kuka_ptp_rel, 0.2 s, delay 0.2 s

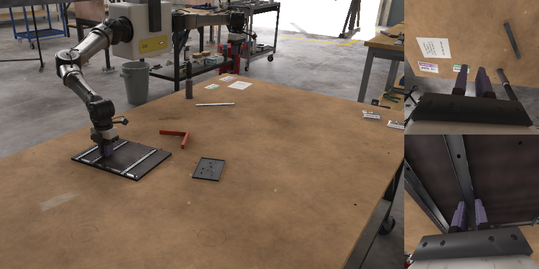R joints 60 69 -76 62 88 -73 -109, 487 -643 24, 0 0 -100, 98 20 0, 17. L joints 89 63 -81 122 94 -98 60, 430 289 249, 1 0 -100, 0 -100 0, 20. Torso joints 274. Base. Camera 1571 -1389 705, -57 70 -43, 77 64 2

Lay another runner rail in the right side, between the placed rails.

R: PTP_REL {A1 0.17, A2 0.04, A3 0.18, A4 -0.18, A5 0.15, A6 -0.41, A7 -0.30}
R: GRIP(9.6)
